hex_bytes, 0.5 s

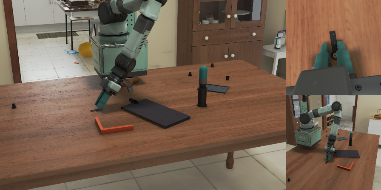R -201 659 1640, -54 81 -24, -41 0 91, 16. Camera 685, 0 35 94, 100 1 0

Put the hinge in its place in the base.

7E17FE82780F7FF7E9FFF
